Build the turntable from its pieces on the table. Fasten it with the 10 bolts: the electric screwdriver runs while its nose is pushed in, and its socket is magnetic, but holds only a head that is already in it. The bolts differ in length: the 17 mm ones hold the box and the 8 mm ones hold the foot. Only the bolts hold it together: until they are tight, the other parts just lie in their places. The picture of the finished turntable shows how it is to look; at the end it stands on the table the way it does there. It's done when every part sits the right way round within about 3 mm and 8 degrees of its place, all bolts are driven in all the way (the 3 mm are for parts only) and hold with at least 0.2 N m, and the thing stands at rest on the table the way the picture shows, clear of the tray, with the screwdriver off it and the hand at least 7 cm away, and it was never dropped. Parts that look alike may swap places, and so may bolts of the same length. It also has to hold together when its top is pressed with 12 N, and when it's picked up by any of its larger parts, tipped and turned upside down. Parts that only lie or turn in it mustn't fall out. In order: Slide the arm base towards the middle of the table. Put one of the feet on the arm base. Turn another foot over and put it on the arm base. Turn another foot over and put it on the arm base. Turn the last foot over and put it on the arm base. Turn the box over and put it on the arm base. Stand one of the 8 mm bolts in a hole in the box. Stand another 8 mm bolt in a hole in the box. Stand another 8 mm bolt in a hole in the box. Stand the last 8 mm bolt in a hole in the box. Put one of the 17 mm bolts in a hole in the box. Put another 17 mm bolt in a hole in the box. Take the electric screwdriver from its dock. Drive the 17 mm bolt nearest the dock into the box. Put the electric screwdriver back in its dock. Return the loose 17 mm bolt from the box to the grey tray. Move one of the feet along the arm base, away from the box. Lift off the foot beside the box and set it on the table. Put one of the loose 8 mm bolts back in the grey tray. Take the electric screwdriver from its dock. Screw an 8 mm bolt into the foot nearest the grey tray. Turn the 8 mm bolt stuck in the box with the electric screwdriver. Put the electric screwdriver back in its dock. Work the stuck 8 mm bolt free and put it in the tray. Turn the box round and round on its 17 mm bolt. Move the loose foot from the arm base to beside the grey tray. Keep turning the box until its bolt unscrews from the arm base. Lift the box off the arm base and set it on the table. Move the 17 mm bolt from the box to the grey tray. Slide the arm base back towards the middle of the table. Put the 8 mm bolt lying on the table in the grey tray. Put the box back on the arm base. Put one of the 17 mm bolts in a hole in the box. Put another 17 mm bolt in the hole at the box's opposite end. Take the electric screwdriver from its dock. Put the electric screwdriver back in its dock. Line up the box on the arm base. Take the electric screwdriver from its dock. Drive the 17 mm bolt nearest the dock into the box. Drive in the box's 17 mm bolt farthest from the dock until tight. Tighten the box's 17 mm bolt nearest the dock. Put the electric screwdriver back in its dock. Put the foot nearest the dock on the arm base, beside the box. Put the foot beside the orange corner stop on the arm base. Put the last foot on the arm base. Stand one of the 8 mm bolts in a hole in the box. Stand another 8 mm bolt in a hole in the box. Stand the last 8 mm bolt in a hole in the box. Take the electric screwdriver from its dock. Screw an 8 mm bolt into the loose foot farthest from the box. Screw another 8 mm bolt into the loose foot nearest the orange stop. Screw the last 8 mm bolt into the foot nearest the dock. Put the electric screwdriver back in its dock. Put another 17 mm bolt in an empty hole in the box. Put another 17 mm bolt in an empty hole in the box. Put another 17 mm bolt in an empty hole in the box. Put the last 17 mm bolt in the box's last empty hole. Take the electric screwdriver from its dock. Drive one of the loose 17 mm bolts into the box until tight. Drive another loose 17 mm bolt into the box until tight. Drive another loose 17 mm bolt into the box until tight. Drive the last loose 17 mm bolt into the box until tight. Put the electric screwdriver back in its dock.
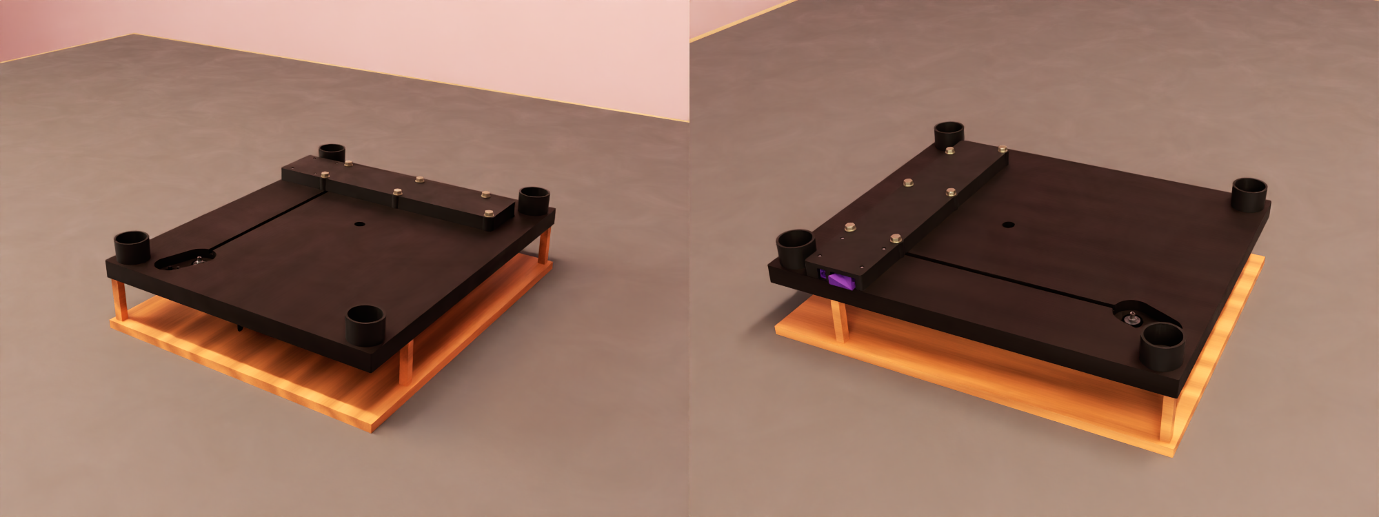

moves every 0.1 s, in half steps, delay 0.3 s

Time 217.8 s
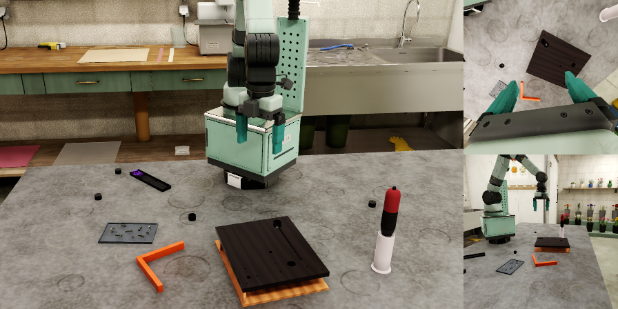C524 R522608502500600501578500437094e518502568

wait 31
R500494500
R500484500
R504484486500498500500
R507494468497492499476
R514524448496484500500
R519556432493476499500
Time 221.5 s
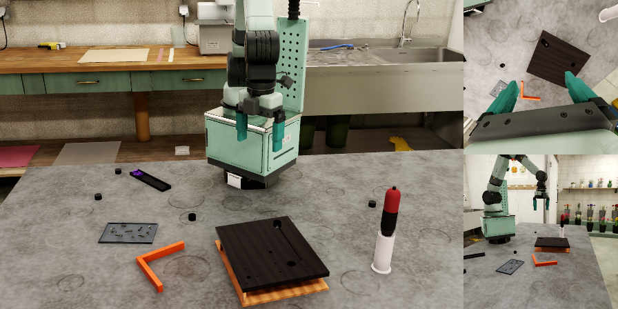C524 R522606501500600501578500438094e518502568

R523578423493468499500
R522580421490464499500
R523578423487460498500
R522582421486458499500
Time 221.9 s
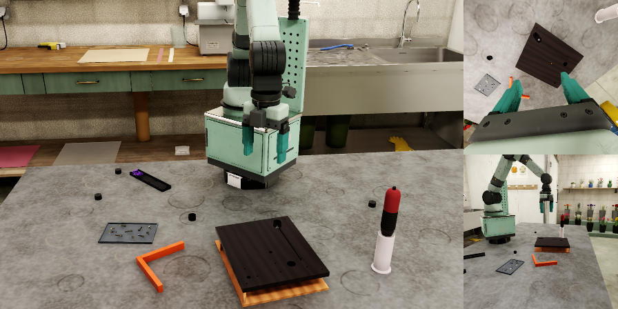C524 R526615488501600497587498451070e518509556

R521580419485456502500
R523580418485456502500
R524580420486456503500
R524582420484458504500
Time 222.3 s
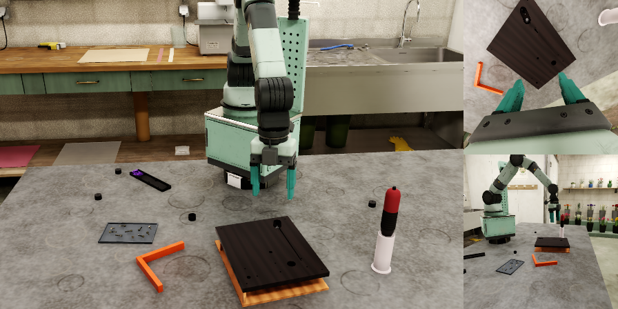C524 R531634470503599488598495483070e518522541

R522584421484460504500
R520584425486464503500
R518584435489470504500
R515584446490474503500
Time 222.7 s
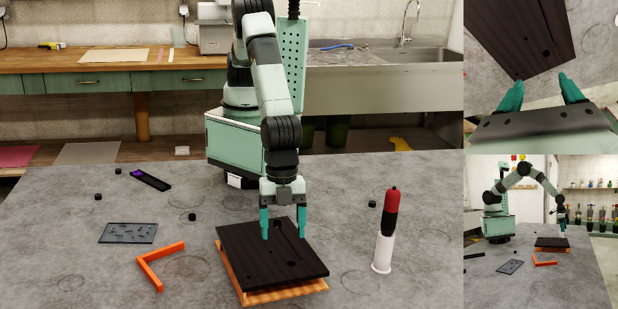C524 R535649455505598481600496509070e518539528

R513572465494484501500
R505556484496492500500
R502532495
R499514498
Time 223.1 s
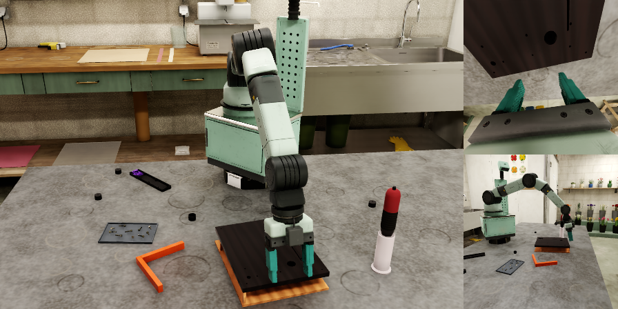C524 R538666445507597477596499527070e518558520

hold
hold
hold
hold
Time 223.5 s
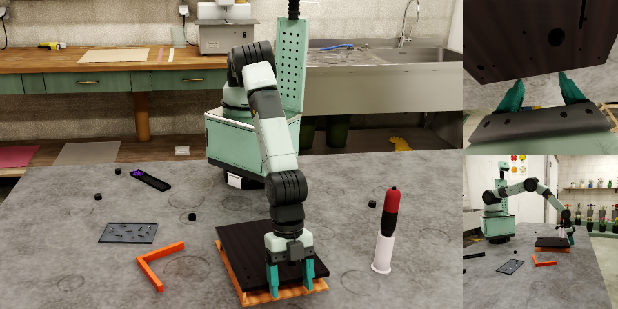C524 R538670444507597476596500528070e519561519

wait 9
R501500502
R499500510
R495500519
R492500523
R492500523
R492500527
R492502530
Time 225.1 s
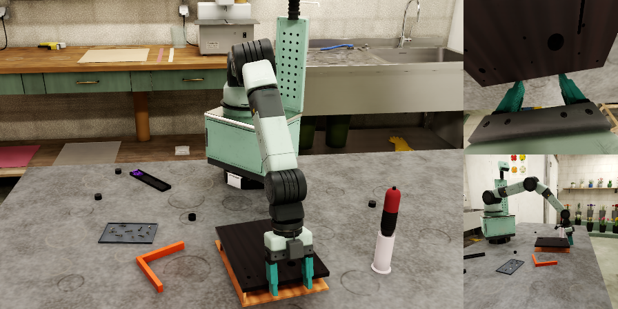C524 R538670446508597475596500528070e518558520

R492504530
R490504531
R489504529
R489504529
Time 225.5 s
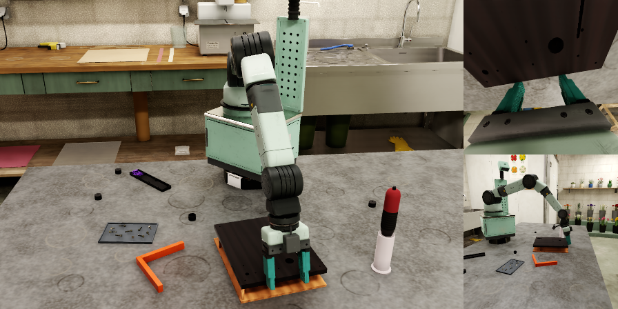C524 R537669450508596475596500528070e518554521

R491504528
R492504530
R491504528
R491504528
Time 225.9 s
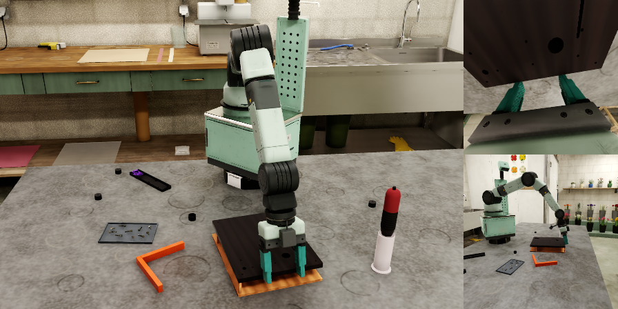C524 R535669456508596475596500528070e517551523

R489504529
R491504528
R492504523
R495504516
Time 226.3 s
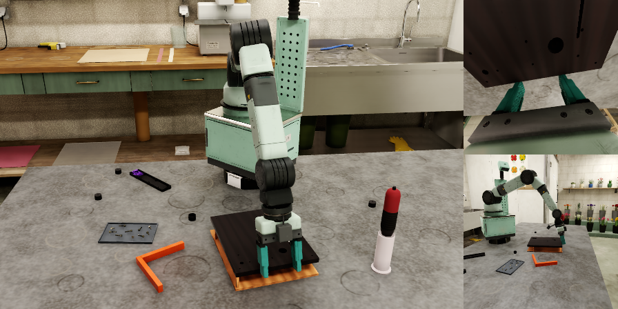C524 R534669460508596475596500528070e516548524

hold
hold
hold
hold
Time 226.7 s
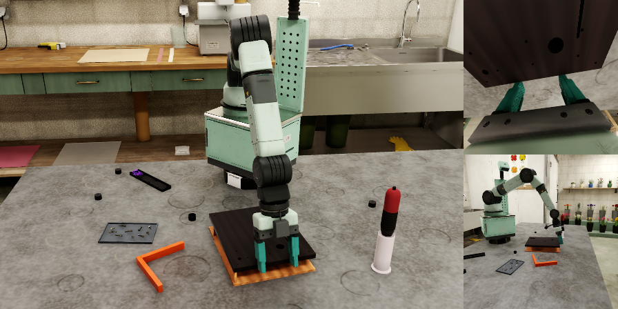C524 R533669464508596475596500528070e516546525

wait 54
R498504501
R500504496
R502488492
R503464489
R502458492
R501466497
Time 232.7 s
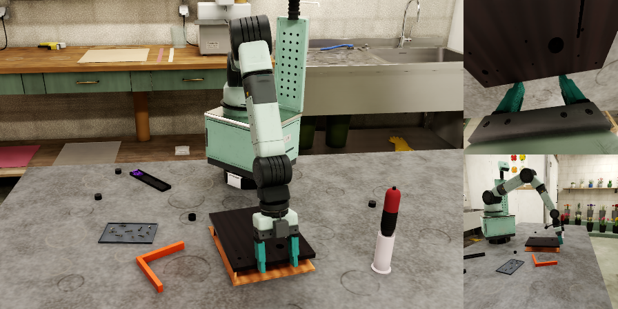C524 R533670463507597476596500528070e516546525

R497464506501502502500
R489454513503504501472
R475450533503506501500
R454452553504510500500
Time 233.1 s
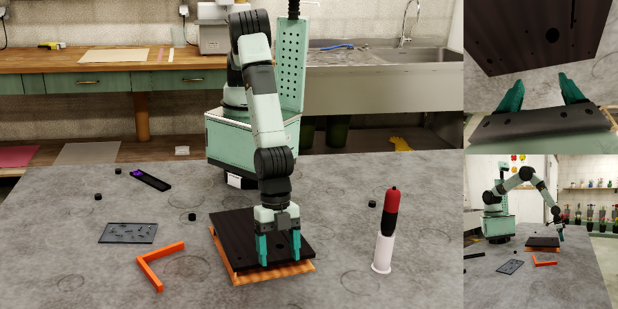C524 R533661462507597476596500527070e516541527

R440464573507514501500
R433476581508516502500
R432490584508518502500
R432496584510520501500
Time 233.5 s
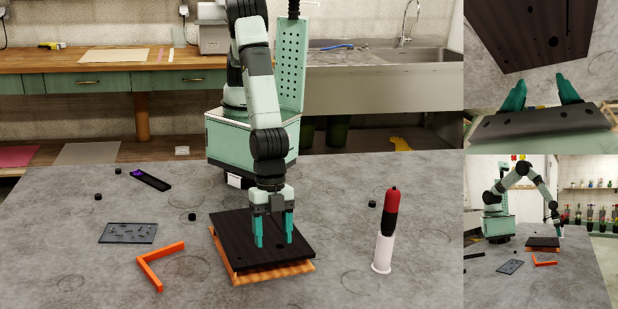C524 R526652470505597478597500522046e512530535

R432500584510520501500
R432500584510520501500
R431500582509522500500
R431502582509522500500
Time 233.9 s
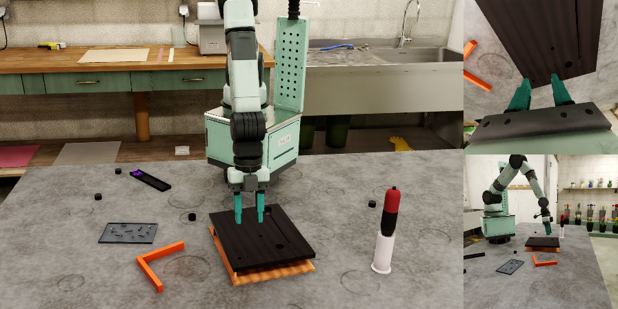C524 R511650490501599484600500507042e507522542

R432506584511522499500
R432508584512522500500
R433514581509522500500
R435522580509520500500
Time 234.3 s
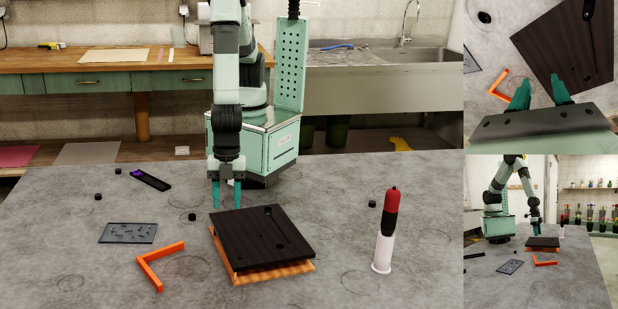C524 R497650507500599490600499492042e499518547

R438540578509518500500
R447556569508516498500
R457568554506514499500
R469574538506512499500
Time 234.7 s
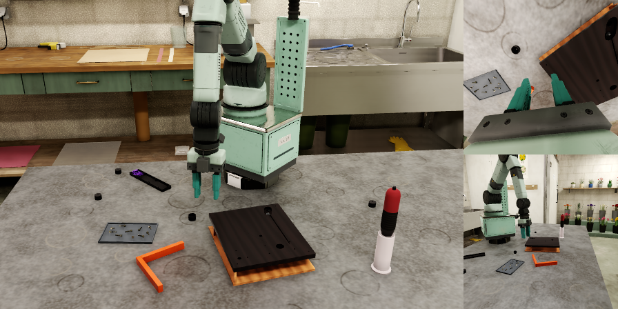C524 R485654522499600496598500479042e490519550

R481568522504508500500
R489556513502506499500
R496534505
R498516501
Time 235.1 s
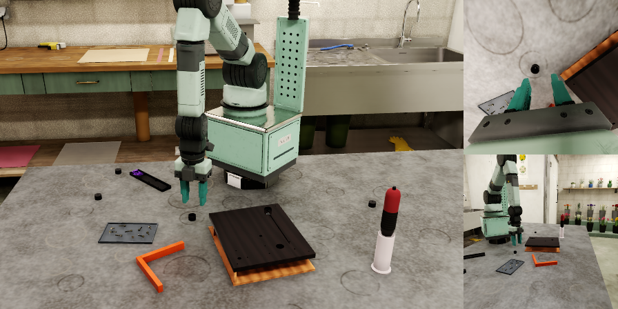C524 R477668532500600500595500470042e481530543

hold
hold
hold
hold
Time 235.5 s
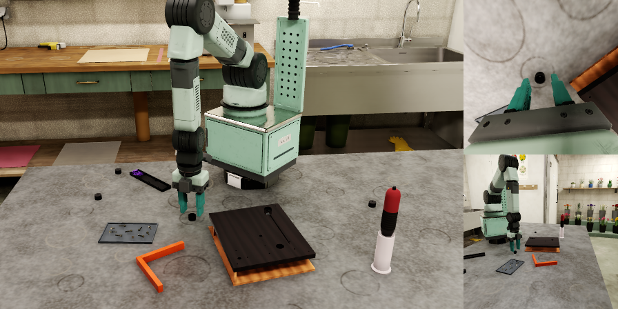C524 R476674533501600500595500468042e479534540

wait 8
R500500500500500500490
R499510503
R499524503
R499528503
R499522503
R498516501
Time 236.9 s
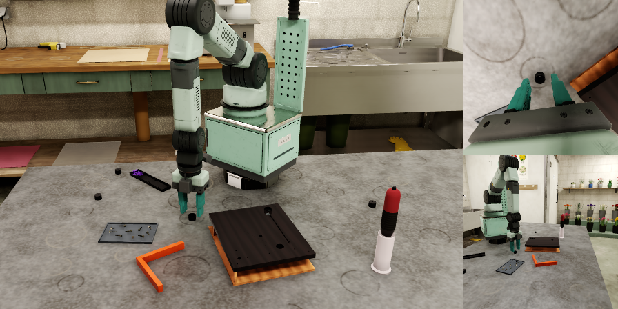C524 R476676533501600500595500468032e479536539

R499510498
hold
hold
R500502500500500500468
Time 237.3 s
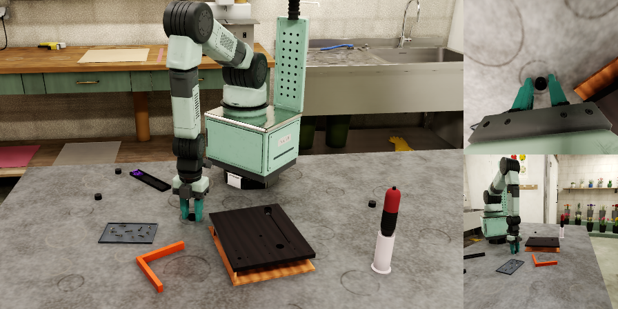C524 R476680533501600500595500468032e478540537

hold
hold
hold
hold
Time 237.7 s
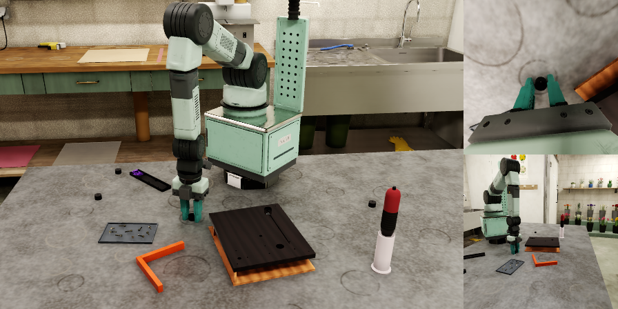C524 R476680533500600500595500468022e478540537

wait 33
R501496502
R501486502
R503468498
R508448493500498500500
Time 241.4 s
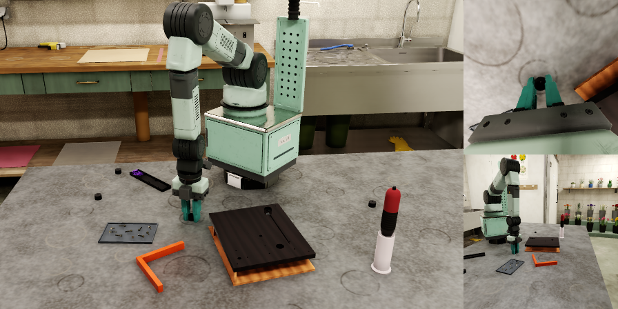C524 R476679534500600500595500468022e478539537

R517430486502496499500
R529414479502492499500
R546412467500490500500
R562426456500490500500
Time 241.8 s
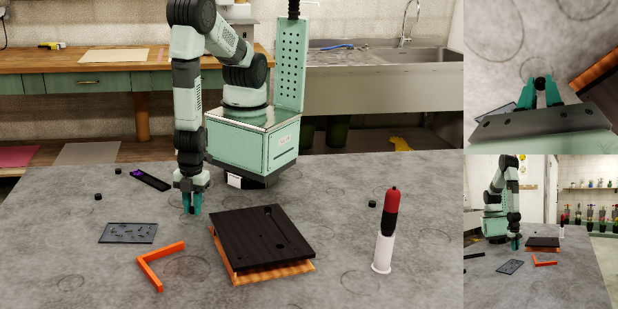C524 R478670532501600500595500469022e482530542

R577446445500488500500
R585462439500486500500
R587476435500486500500
R588488432500486500500
